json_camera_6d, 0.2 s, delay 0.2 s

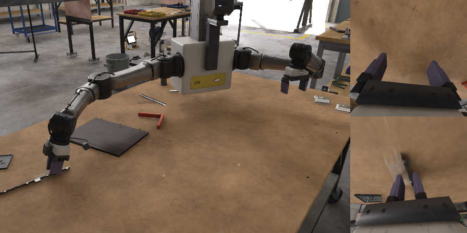R -440 188 1166, -27 94 20, 64 33 -69, 22. L 545 -127 1476, -1 90 43, -93 15 -35, 94. Base. Camera 705, 2 -90 -43
{"right": {"position": [-0.440, 0.188, 1.166], "rotation": [0.715, 0.053, 0.697, 0.645, 0.334, -0.688], "gripper": 0.022}, "left": {"position": [0.545, -0.127, 1.476], "rotation": [0.380, 0.400, -0.834, -0.925, 0.151, -0.349], "gripper": 0.094}, "base": [0.000, 0.000, 0.000]}

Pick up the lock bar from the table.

{"right": {"position": [-0.439, 0.193, 1.167], "rotation": [0.715, 0.053, 0.697, 0.645, 0.334, -0.687], "gripper": 0.022}, "left": {"position": [0.545, -0.127, 1.476], "rotation": [0.380, 0.400, -0.834, -0.925, 0.151, -0.349], "gripper": 0.094}, "base": [0.000, 0.000, 0.000]}
